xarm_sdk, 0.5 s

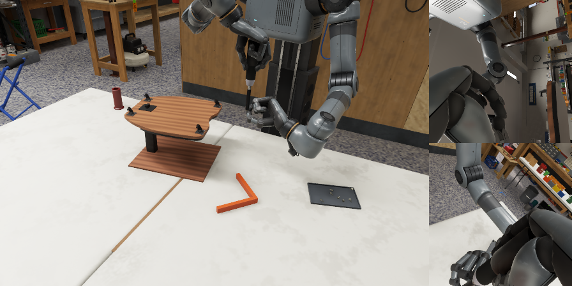R 480 161 1133, -6 1 -100, -60 80 5, 17, tips 8 28 122, 25 63 124, 6 61 124, -14 43 56. L 482 154 981, 49 -87 -8, 69 45 -57, 0, tips 17 -41 107, 24 -51 109, 6 -44 67, -13 -42 59. Base. Camera 1197 638 1406, -64 -55 -54, -66 75 2
right.set_servo_cartesian([480.3, 160.7, 1132.8, 177.4, -2.1, -142.9])
right.set_gripper_position(154)
right.move_thumb(7.7, 28.3, 122.1)
right.move_index(25.0, 63.2, 124.4)
right.move_middle(5.6, 61.2, 124.1)
right.move_ring(-13.6, 42.8, 56.2)
left.set_servo_cartesian([482.4, 154.4, 980.7, -98.3, 54.7, -157.1])
left.set_gripper_position(0)
left.move_thumb(17.1, -40.6, 107.4)
left.move_index(24.3, -51.4, 109.0)
left.move_middle(5.6, -44.0, 66.6)
left.move_ring(-13.4, -41.7, 58.9)
base.move(0.0, 0.0, 0.0)

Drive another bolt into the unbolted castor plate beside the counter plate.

right.set_servo_cartesian([481.1, 160.0, 1133.6, 177.5, -2.3, -142.8])
right.set_gripper_position(25)
right.move_thumb(17.5, 63.0, 107.4)
right.move_index(23.0, 43.5, 116.5)
right.move_middle(5.6, 44.8, 116.2)
right.move_ring(-13.5, 42.8, 56.2)
left.set_servo_cartesian([482.0, 154.9, 980.9, -98.4, 54.7, -157.2])
left.set_gripper_position(1)
left.move_thumb(18.6, -43.6, 106.2)
left.move_index(24.4, -47.9, 106.7)
left.move_middle(5.6, -44.1, 66.5)
left.move_ring(-13.3, -41.7, 58.8)
base.move(-0.1, 0.0, 0.0)
